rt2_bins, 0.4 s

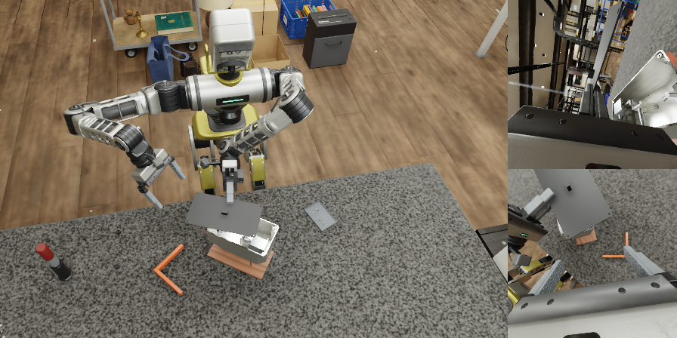R 427 -252 335, 32 39 -86, 77 -64 0, 110. L 478 -78 298, 98 -18 0, 0 0 -100, 1. Base. Camera 1125 -171 1316, -59 15 -79, 21 98 3

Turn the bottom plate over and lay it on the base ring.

0 150 164 134 120 133 141 77 128 128 128 128 128 128 255 128 128 128
